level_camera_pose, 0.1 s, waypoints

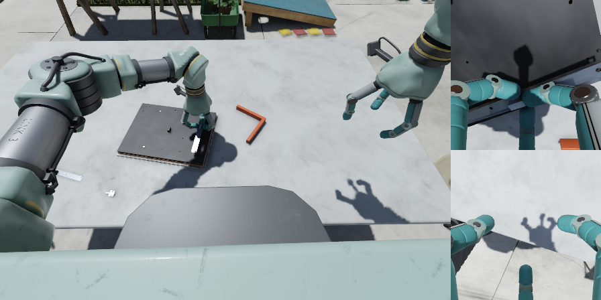R 332 347 299, 0 100 -1, 99 0 -13, 79, tips 0 -48 146, 41 24 146, -41 24 146. L -89 570 448, 1 100 -8, 15 8 99, 10, tips 0 5 131, 15 -7 133, -16 -7 133. Base. Head -2 59. Camera 1375, 0 86 52, 100 0 0
R583587325500600499599500487079t500500500i500500500m500500500 L478643362501600492515508599010t500500500i500500500m500500500 B500500500 E500500

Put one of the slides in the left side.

Rt500501500i501500500m500501500 L478645362501600492515508599000t500501499i494501497m506501497 B500499500
